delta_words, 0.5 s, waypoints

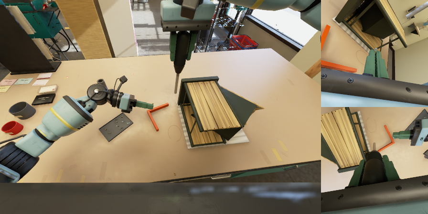R 58 191 339, 0 100 0, -99 0 -11, 36. L -44 420 331, 94 33 -1, 20 -61 -77, 2. Base. Head 0 52. Camera 569, 0 79 62, 100 0 0

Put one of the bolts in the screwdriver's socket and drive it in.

R up 1 close 10 L right 54 up 22 away 1 tipaway 34 cw 7 tipright 17 close 2 B500500500
